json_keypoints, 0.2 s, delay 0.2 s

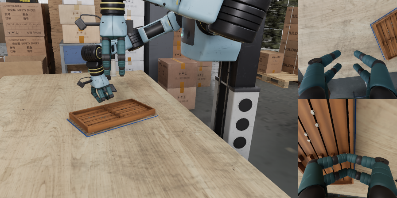R 456 -43 48, -16 -9 -98, 49 -87 0, 0, tips 19 -5 109, 19 5 109, -19 5 108, -19 -5 109. L 393 338 276, 0 0 -100, 0 -100 0, 29, tips 19 22 130, 19 -23 131, -19 -23 131, -19 23 131. Base. Camera 371 980 411, -10 -94 -32, -99 10 2
{"right": {"points": [474.7, -32.3, 165.5, 450.7, -34.7, 47.5, 460.4, -52.2, 47.6], "thumb": [18.6, -4.7, 108.7], "index": [18.6, 4.5, 108.7], "middle": [-18.6, 5.1, 108.4], "ring": [-18.6, -4.7, 108.6]}, "left": {"points": [393.5, 338.5, 395.8, 392.9, 313.8, 275.8, 392.9, 363.1, 275.9], "thumb": [18.6, 22.4, 130.4], "index": [18.6, -23.1, 130.9], "middle": [-18.6, -22.6, 130.8], "ring": [-18.6, 23.0, 130.7]}, "base": [0.0, 0.0, 0.000]}

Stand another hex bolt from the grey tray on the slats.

{"right": {"points": [478.7, 60.6, 162.7, 455.1, 57.6, 44.6, 465.7, 40.7, 44.6], "thumb": [18.6, 4.3, 100.8], "index": [18.6, -9.3, 96.7], "middle": [-18.6, -8.8, 96.4], "ring": [-18.6, 9.1, 96.7]}, "left": {"points": [393.5, 338.3, 395.8, 392.9, 313.7, 275.8, 392.9, 363.0, 275.8], "thumb": [18.6, 23.1, 130.5], "index": [18.6, -22.4, 130.9], "middle": [-18.6, -22.2, 130.7], "ring": [-18.6, 22.6, 130.6]}, "base": [0.2, 0.1, 0.001]}
